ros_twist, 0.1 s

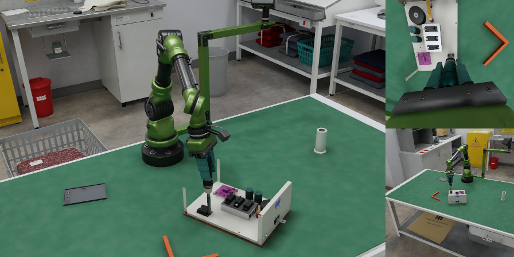R 437 -34 180, 14 10 -99, 57 -82 -1, 32. Camera 1417 -569 905, -79 40 -46, 47 88 -4

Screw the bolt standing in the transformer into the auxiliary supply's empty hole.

twist: {linear: {x: 0.001, y: -0.005, z: 0.005}, angular: {x: 0.00, y: 0.00, z: 0.00}}
gripper: {position: 0.000}
